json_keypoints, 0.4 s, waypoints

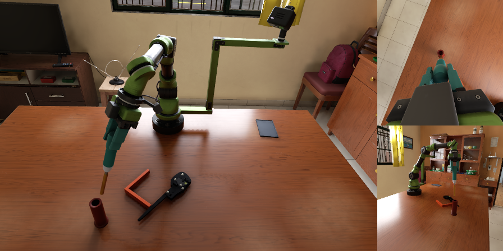R 515 -145 337, 25 -41 -88, -85 -53 0, 37. Camera 1037 26 797, -79 7 -61, 4 100 5
{"arm": {"points": [485.5, -96.7, 442.3, 539.5, -130.4, 336.6, 491.2, -160.3, 336.8]}}

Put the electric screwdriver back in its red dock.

{"arm": {"points": [491.4, -104.0, 426.4, 542.2, -141.8, 321.8, 502.1, -166.4, 321.7]}}
